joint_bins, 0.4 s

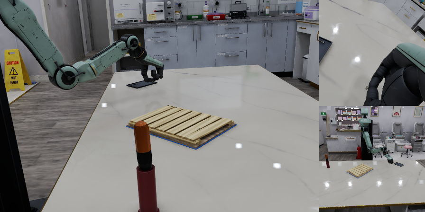R joints -51 21 92 0 -74 10, 469 517 51, -4 11 -99, 73 68 4, 0, tips 22 48 128, 25 63 130, 8 53 80, -13 50 71. Torso joints 582. Base. Camera 870 -999 445, -23 92 -32, 97 22 -5

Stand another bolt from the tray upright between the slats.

157 112 152 130 122 144 0 128 128 128 128 128 128 128 128 128 128 128 128 128 128 128 128
